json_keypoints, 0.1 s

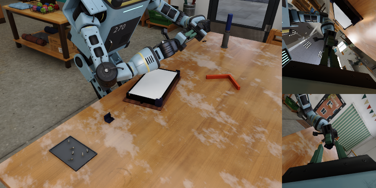R 452 101 185, 0 100 1, 50 0 86, 40. L 452 125 185, 0 -100 0, 87 0 -50, 8. Base. Camera 1006 -1058 645, -50 67 -55, 80 59 0
{"right": {"points": [452.3, -19.4, 184.0, 436.8, 100.7, 159.1, 466.9, 100.5, 210.6]}, "left": {"points": [451.5, 245.4, 185.0, 463.9, 125.4, 177.9, 439.7, 125.3, 192.0]}, "base": [0.0, 0.0, 0.000]}

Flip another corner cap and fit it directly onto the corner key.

{"right": {"points": [452.2, -19.3, 184.0, 437.6, 100.8, 160.5, 466.1, 100.5, 209.3]}, "left": {"points": [451.2, 245.6, 184.8, 462.6, 125.6, 178.4, 440.5, 125.6, 191.2]}, "base": [0.0, -0.1, 0.000]}
